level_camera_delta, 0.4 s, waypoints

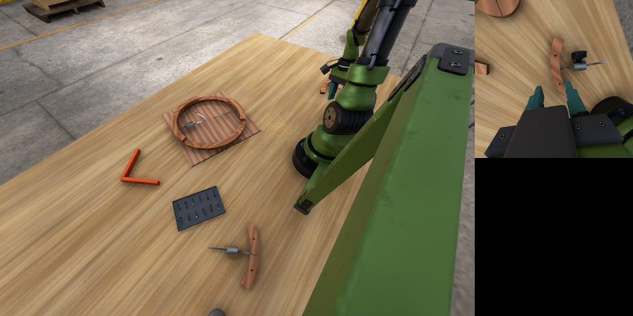R 416 460 602, 10 98 -19, 36 -21 -91, 44. Camera 534, 0 83 55, 100 0 0

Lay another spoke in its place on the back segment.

R524501493499502499500
